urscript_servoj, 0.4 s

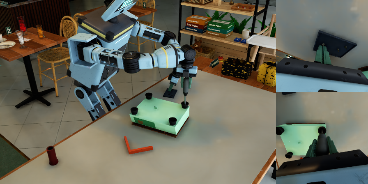R joints 113 14 -84 55 -93 95 -59, 633 -122 237, 0 1 -100, 99 17 0, 32. L joints 88 34 -90 89 -92 84 67, 432 163 18, -33 -7 -94, 21 -98 0, 2. Torso joints 441. Base. Camera 1046 -1544 1060, -39 77 -51, 90 44 -4
servoj([1.9690, 0.2399, -1.4713, 0.9579, -1.6166, 1.6525, -1.0254]) # right
rq_move(181) # right
servoj([1.5427, 0.5894, -1.5746, 1.5516, -1.5974, 1.4606, 1.1618]) # left
rq_move(251) # left
set_torso([0.441])
set_base([0.000, 0.000, 0.0000])

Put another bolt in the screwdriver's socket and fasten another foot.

servoj([1.9932, 0.2435, -1.4629, 0.9695, -1.6068, 1.6760, -1.0210]) # right
rq_move(255) # right
servoj([1.5693, 0.6042, -1.5646, 1.5974, -1.5854, 1.4892, 1.1767]) # left
rq_move(255) # left
set_base([0.000, 0.000, -0.0004])
